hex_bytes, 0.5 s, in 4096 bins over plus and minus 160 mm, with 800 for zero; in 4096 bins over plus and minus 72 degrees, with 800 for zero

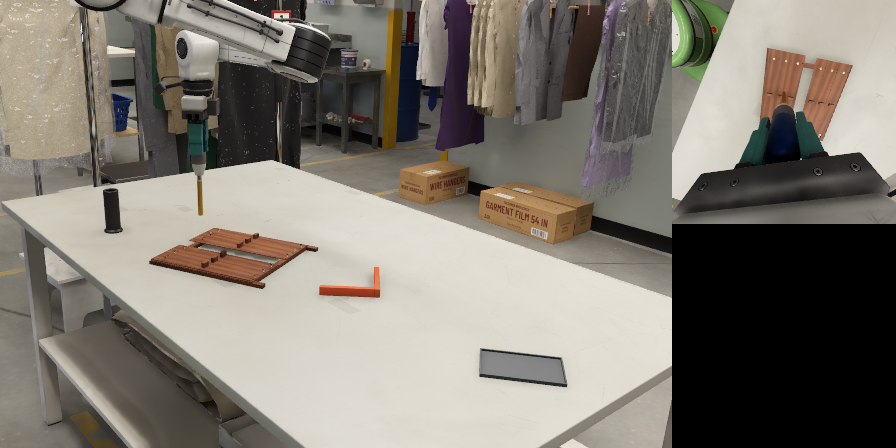R -303 365 1616, 0 100 0, 7 0 100, 34. Base. Camera 644, 1 32 95, 100 -3 0

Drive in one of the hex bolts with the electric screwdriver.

36851B9998067FF95AFF5800800800
